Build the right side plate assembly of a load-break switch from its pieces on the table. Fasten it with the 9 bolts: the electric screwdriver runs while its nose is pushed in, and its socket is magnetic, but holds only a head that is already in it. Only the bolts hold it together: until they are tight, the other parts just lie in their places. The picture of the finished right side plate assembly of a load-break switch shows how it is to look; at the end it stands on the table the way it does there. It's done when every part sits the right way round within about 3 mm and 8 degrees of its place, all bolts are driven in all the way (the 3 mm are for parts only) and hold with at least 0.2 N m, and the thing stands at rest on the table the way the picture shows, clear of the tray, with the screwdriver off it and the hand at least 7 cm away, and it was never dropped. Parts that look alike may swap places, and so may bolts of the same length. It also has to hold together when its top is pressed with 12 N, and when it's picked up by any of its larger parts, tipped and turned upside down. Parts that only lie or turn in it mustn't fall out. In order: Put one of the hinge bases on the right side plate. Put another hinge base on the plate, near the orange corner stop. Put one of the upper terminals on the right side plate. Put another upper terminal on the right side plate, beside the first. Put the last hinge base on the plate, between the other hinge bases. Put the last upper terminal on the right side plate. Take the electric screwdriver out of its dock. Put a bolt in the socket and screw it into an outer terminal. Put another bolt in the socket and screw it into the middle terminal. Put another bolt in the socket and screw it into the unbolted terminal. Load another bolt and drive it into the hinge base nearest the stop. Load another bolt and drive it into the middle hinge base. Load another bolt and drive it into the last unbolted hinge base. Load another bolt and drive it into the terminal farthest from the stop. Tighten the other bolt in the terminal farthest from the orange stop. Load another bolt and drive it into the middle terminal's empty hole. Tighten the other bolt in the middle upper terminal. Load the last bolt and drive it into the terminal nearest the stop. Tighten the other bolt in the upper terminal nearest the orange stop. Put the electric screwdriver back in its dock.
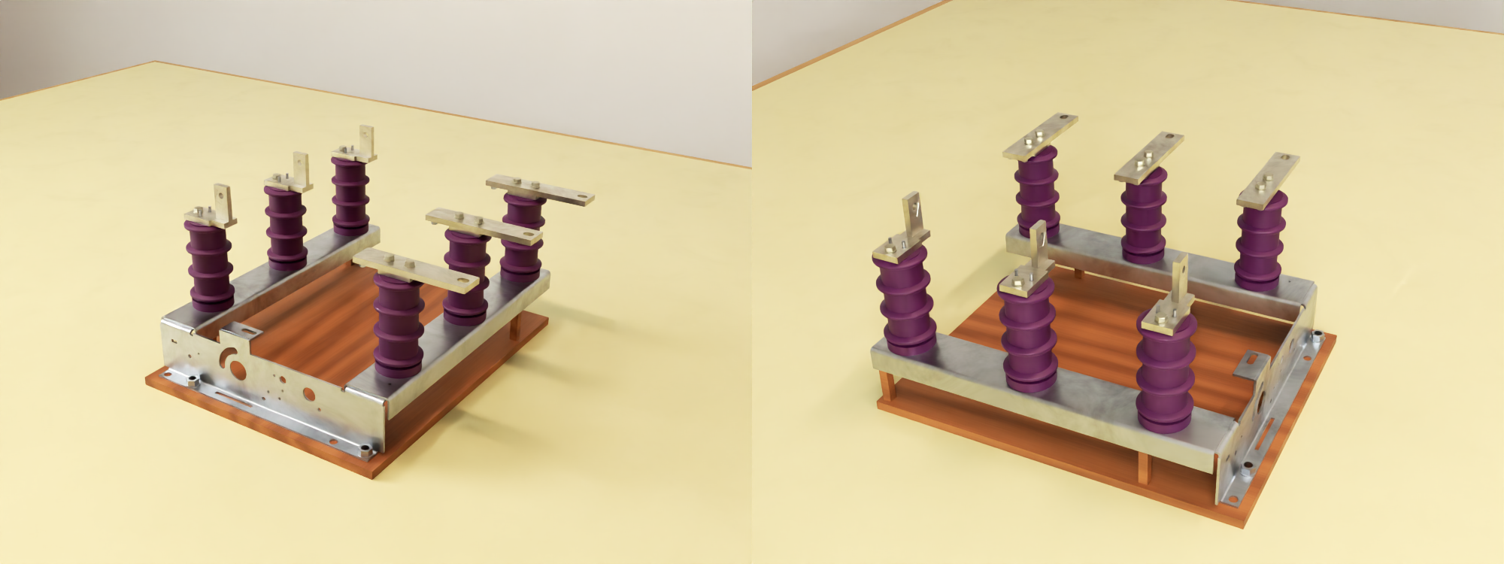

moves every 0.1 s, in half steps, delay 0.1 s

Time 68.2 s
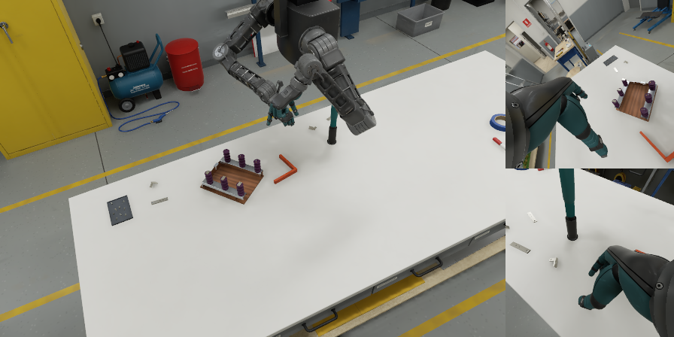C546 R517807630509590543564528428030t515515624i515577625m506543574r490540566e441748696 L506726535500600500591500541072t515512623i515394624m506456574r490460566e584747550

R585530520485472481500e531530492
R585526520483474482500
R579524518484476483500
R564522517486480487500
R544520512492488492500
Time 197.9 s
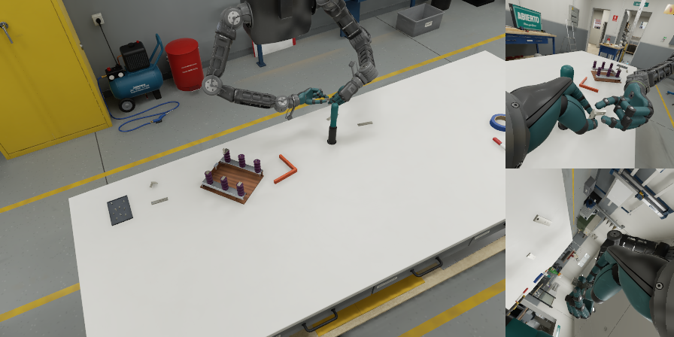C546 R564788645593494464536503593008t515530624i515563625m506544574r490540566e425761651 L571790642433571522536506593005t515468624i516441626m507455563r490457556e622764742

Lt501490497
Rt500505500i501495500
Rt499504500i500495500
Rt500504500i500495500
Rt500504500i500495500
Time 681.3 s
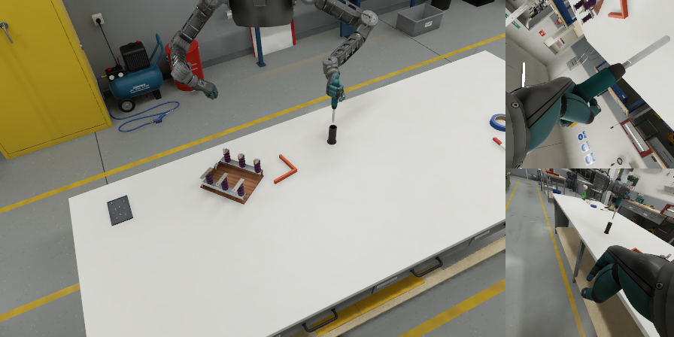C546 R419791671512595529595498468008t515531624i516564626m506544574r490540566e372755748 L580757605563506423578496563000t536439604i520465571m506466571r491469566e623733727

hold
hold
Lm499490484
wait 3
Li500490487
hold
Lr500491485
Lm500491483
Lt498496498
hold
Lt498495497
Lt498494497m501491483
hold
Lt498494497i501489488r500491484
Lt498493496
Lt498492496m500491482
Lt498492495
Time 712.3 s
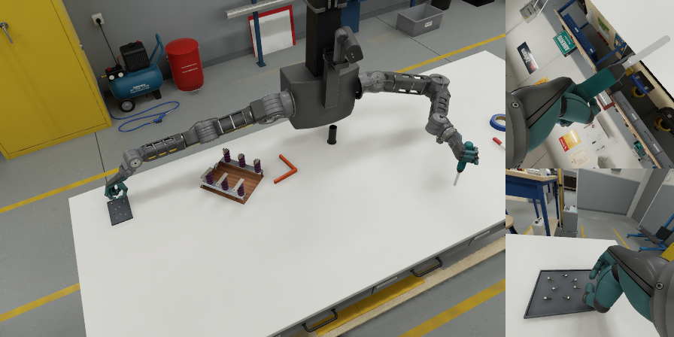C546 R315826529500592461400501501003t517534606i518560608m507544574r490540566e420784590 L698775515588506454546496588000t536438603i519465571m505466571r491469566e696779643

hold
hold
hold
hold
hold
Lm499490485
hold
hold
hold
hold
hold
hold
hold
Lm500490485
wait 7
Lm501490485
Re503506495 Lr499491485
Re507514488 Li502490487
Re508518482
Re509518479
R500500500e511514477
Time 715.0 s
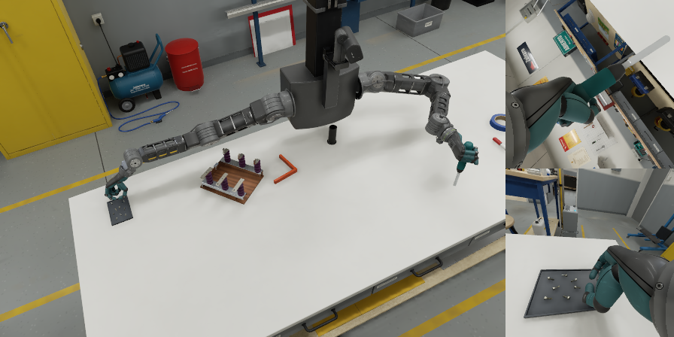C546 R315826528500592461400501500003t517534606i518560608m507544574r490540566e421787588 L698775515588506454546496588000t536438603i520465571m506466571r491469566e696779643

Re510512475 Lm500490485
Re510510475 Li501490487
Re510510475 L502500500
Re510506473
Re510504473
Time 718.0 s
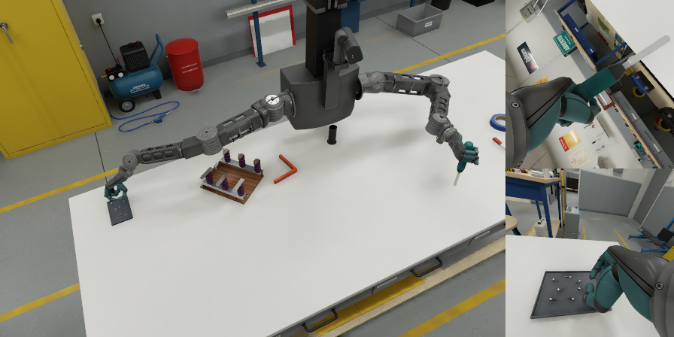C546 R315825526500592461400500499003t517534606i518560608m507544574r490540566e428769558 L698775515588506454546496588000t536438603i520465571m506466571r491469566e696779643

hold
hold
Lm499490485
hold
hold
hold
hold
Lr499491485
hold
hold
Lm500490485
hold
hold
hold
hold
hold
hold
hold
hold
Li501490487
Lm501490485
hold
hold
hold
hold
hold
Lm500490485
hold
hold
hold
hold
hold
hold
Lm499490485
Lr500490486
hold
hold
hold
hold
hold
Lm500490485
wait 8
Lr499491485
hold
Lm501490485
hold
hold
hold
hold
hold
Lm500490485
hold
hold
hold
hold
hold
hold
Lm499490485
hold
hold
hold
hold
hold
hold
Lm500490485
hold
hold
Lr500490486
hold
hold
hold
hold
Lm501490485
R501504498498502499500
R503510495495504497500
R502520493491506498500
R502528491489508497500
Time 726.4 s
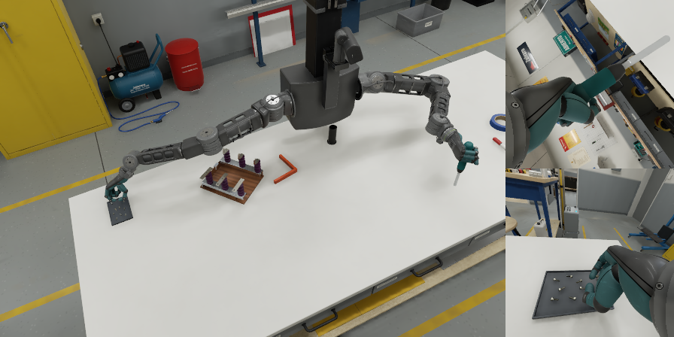C546 R315826525501591458400501501003t517534606i518560608m507544574r490540566e428770558 L698775515588506454546496588000t536438603i519465571m506466571r491469566e696780643

R502530491491508496500
R502528491491508496500 Lm500490485
R502520493
R501512498498502499500
Lr499491485
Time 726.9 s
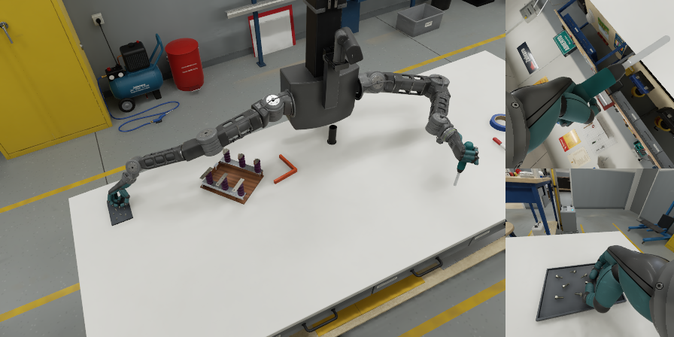C546 R316833523500587451400504507003t517534606i518560608m507544574r490540566e428772559 L698775515588506454546496588000t536438603i519465571m506466571r491469566e696780643

hold
R500500500 Lm499490485
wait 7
Li502490488m500490485
hold
hold
R500502500
hold
hold
hold
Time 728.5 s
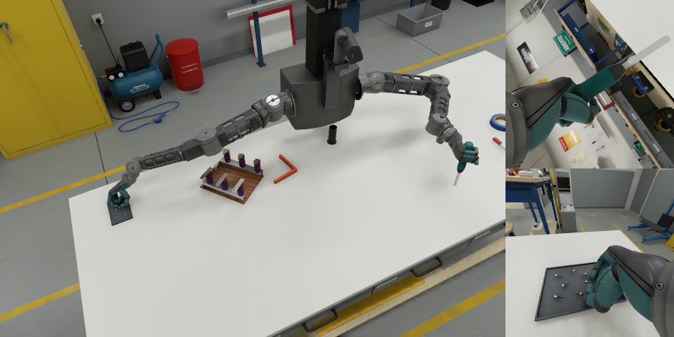C546 R316833523501587451400504507003t517534606i518560608m507544574r490540566e428773560 L698775515588506454546496588000t536438603i520465571m505466571r491469566e696780643

Rt500501500i500499500 Li501490487m501490485
Rt500505500i500495500
hold
Ri500495500
Ri500495500
hold
Rt500503500i500497499 Lm500490485
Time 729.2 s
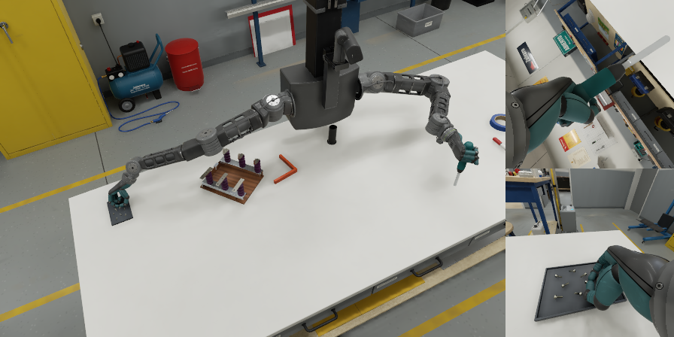C546 R316833523501587451400504507000t517539606i519553608m507544574r490540566e428773560 L698775515588506454546496588000t536438603i520465571m506466571r491469566e696780643

R502502500t500504500i500499499
Rt500499500 Lr500490486
Rt501501498i501496498r500500499
Rm500500497r500500497
Lm499490485
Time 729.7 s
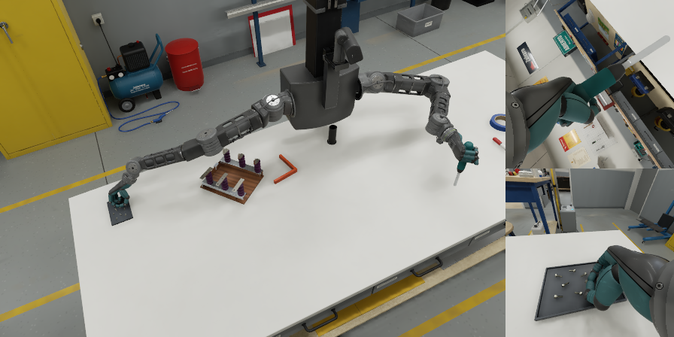C546 R316834523501587451400504507000t518539606i519552608m507544573r490540565e428773560 L698775515588506454546496588000t536438603i520465571m506466571r491469566e696780643

Rt500503499m500500497r500500497
Rm500500497r500500497
Rm500500497
Rm500500497r500501498
hold
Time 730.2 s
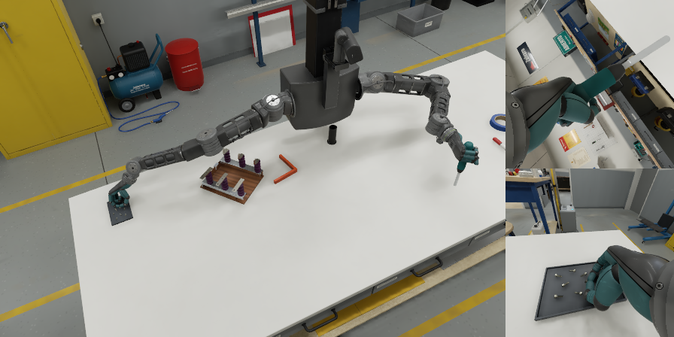C546 R316834523501587451400504507000t518539606i519552608m507544568r490540561e428773560 L698775515588506454546496588000t536438603i520465571m505466571r491469566e696780643

Rr500501499 Lr499491486
Rr500501499e508554506
hold
Lm500490485
hold
hold
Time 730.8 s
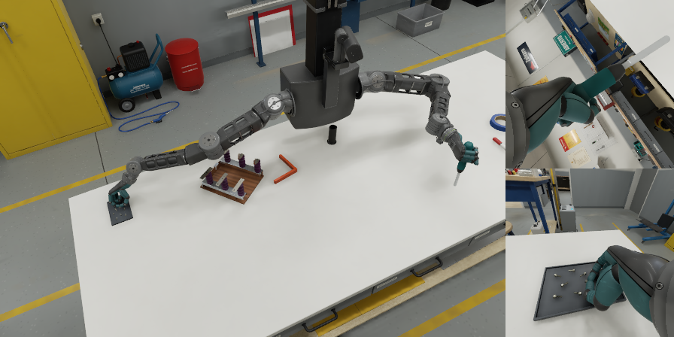C546 R316834524501588452400505507000t518539606i520552608m507544567r490542559e429779561 L698776515588506454546496588000t536438603i520465571m505466571r491469566e696779643

hold
R502502500
R502500500
R502496500
R502490500
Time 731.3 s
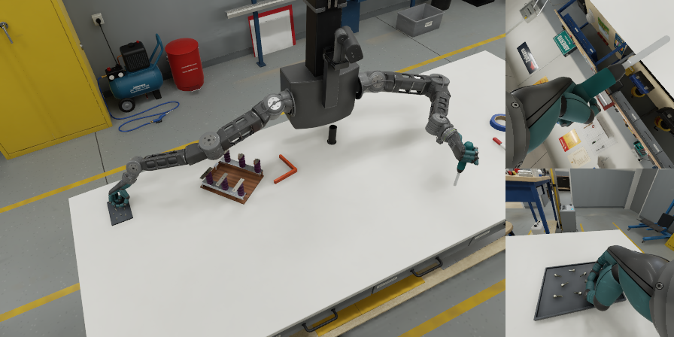C546 R316834524501587451400505507000t518539606i519552608m507544567r490542559e429779561 L698776515588506454546496588000t536438603i520465571m505466571r491469566e696779643

R501484498 Lm501490485
R500480498
R500478500
R500478500
R500484500
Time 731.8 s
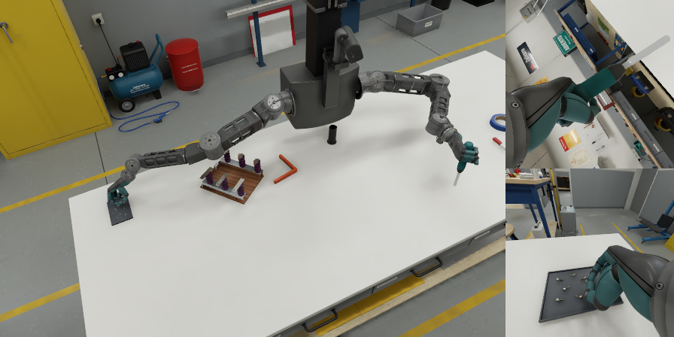C546 R316829523501587451400505507000t518539606i519552608m507544567r490542559e429778559 L698775515589506454546496588000t536438603i520465571m506466571r491469566e696779643

R500490500
hold
Lm500490485
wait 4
Rt500503498 Lm499490485
Li501490487
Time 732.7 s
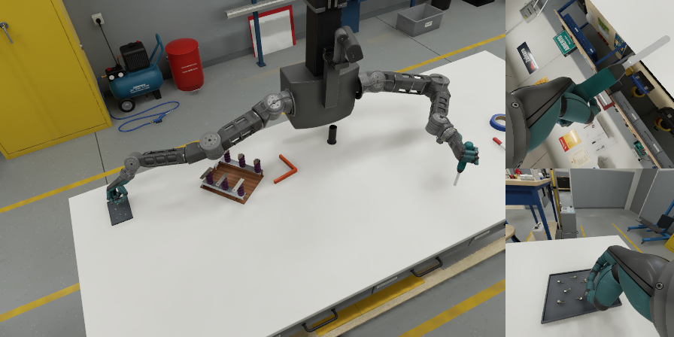C546 R316827523501587451400505507000t518539606i519552608m507544567r490542559e430777558 L698775515588506454546496588000t536438603i520465571m506466571r491469566e696779643

hold
hold
hold
hold
hold
hold
Lm500490485r500490485
hold
hold
hold
hold
hold
hold
Lm501489485
hold
hold
hold
hold
Lr499491485
Lm500490485
hold
hold
hold
hold
Lm499489485
hold
hold
hold
Lr499490486
hold
hold
hold
Lm500490485
hold
hold
hold
hold
Lm501489485r500490486
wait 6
Lm500490485
hold
hold
hold
R500498500 L500498500
R500492500 L500492500m499490485
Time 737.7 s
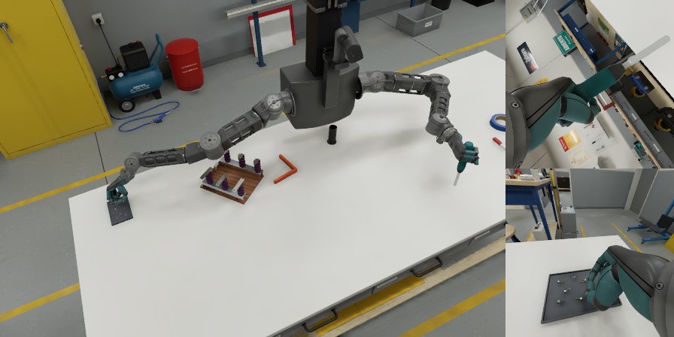C546 R316827523501587451400505507000t518539606i519552608m507544567r490542559e430777558 L698775515588506454546496588000t536438603i519465571m506466571r491469566e696779643

R502484500e501484498 L500482500e500484500
R502476500e501472498 L500472500e500472500
R500468500e500462500 L500464500e500462500
R500460498e500458500 L500458500r499491485e500456500
R500450500e500450500 L502450500i502490487e500448500
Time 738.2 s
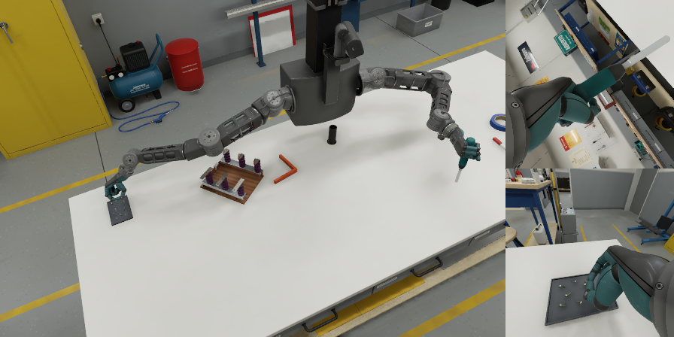C546 R316820523501587451400505507000t518539606i519552608m507544567r490542559e430772558 L698769515588506454546496588000t536438603i519465571m505466571r491469566e696774643

R502444500e500444500 L501444498e500442500
R502438500e500436502 L500436498e498436500
R500434500e501432504 L500432500m500489485e498432500
R500430500e501428506 L500428500e497428503
R502426500e502426508 L500426500e495424503
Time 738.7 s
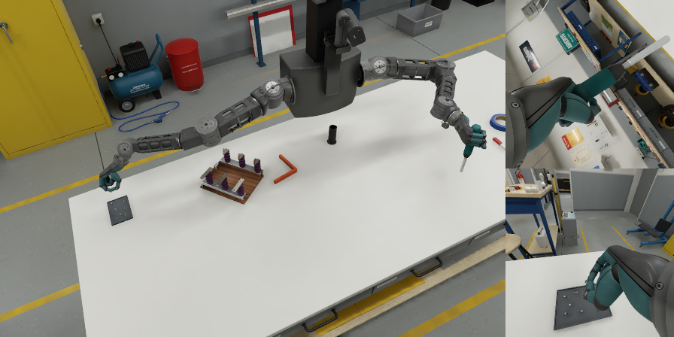C546 R316803523501587451400505507000t518539606i519552608m507544567r490542559e429756557 L698752515588506454547496588000t536438603i520465571m505466571r491469566e697758643

R502426500e502424510 L502424500i501490487e493422504
R502426500e503424512 L502424500e491424504
R502428500e503426514 L502426500e489426505
R502430500e503428514 L500430500e489428505
R502434500e504434516 L500432500e486432503
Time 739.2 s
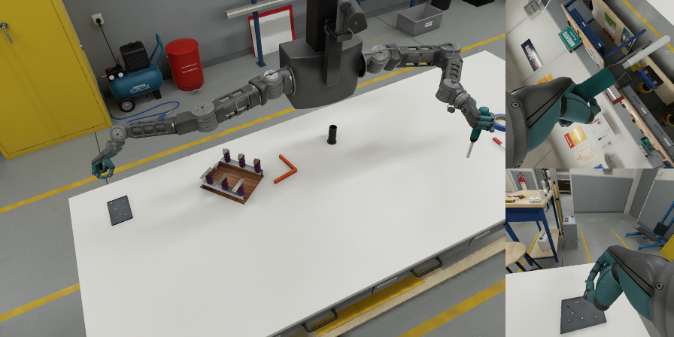C546 R316782523501587451400505507000t518539606i519552608m507544567r490542559e429736556 L698732515588506454547496588000t536438603i520465571m505466571r491469566e697737642

R502440500e504440516 L500436500r499490486e486438503
R502446501e504446516 L502442500m501489485e486444503
R502452501e504452516 L500450498e486450503
R504458499e504460516 L500458498e486458503
R504468499e504470516 L500466500e486468503
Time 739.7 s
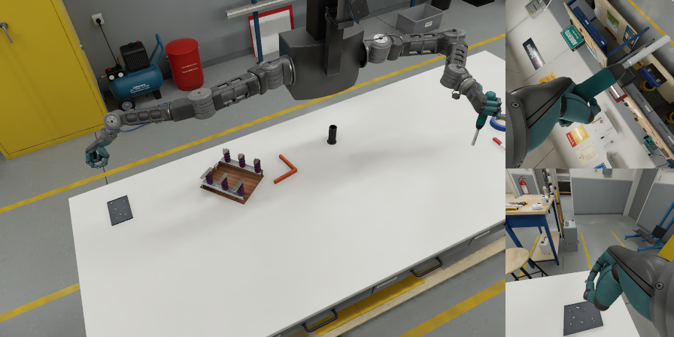C546 R316767523501587451400505506000t518539606i519552608m507544567r490542559e429719556 L698716515588506454547496588000t536438603i520465571m506466571r491469566e698721642

R502478500e504480516 L500476500e486478503
R502486500e504488516 L500486500e486486503
Re504496516 Lr500490486e486494503
Re503500514 Lm500489485e488500503
Re503500512 Le488500503
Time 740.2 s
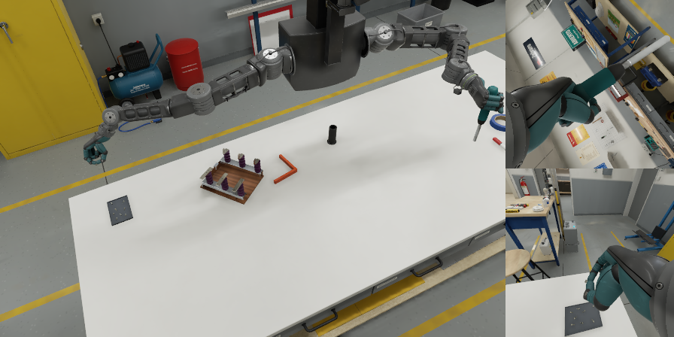C546 R316763523501587451400505507000t518539606i519552608m507544567r490542559e429714557 L698712515588506454547496588000t536438603i520465571m506466571r491469566e697715643

Re502498510
Le496500501
hold
Lm499489485
hold
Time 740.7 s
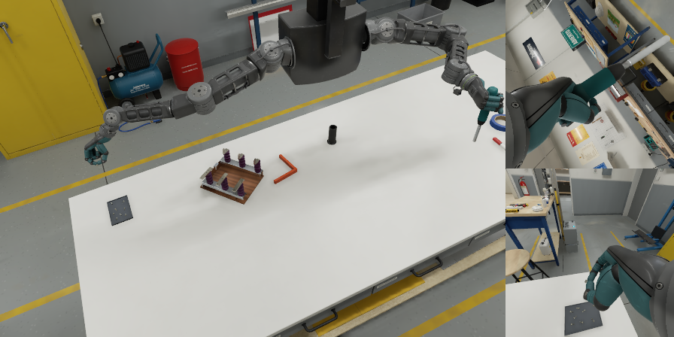C546 R316764523501587451400505507000t518539606i519552608m507544567r490542559e430714558 L698713515588506454547496588000t536438603i520465571m506466571r491469566e696716643

hold
Lr499490486
hold
Re501514506
Re500526510
Re501526512
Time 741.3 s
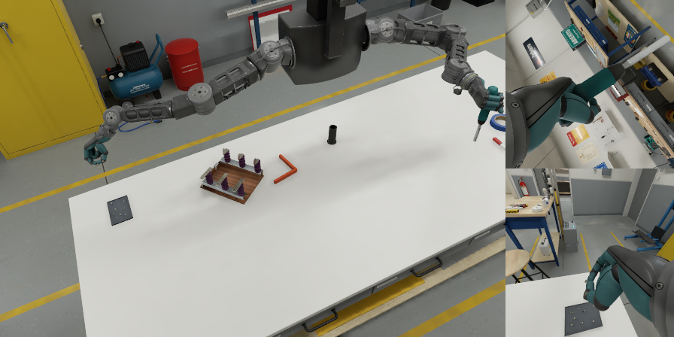C546 R316763524501587451400505507000t518539606i519552608m507544567r490542559e430716559 L698712515588506454546496588000t536438603i520465571m505466571r491469566e696715643

Re499524515
Re498522517
Re498522517 Lm500489485
Re498522517
Re497520519
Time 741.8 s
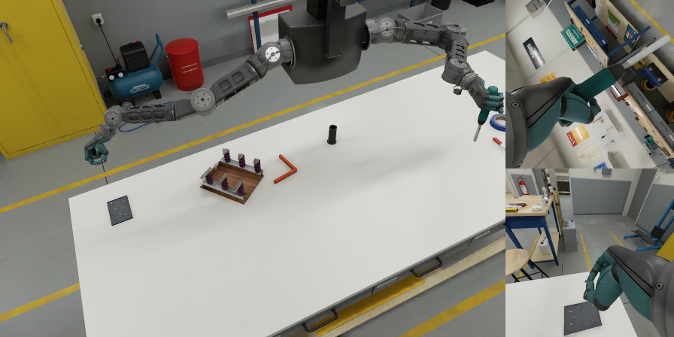C546 R316764524501588452400505507000t518539606i519552608m507544567r490542559e429722563 L698712515588506454547496588000t536438603i520465571m505466571r491469566e696715643

Re497516521
Re495514522
Re496514524
Re494514524
hold
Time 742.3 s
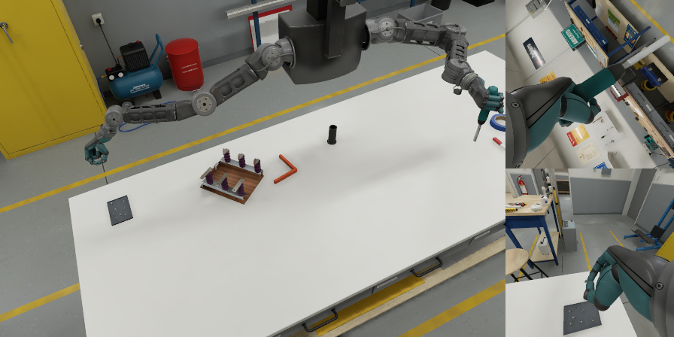C546 R316764524501588452400505508000t518539606i519552608m507544567r490542559e428727568 L698712515588506454547496588000t536438603i520465571m505466571r491469566e696715643

Lm501489485
Rt501503498
hold
hold
hold
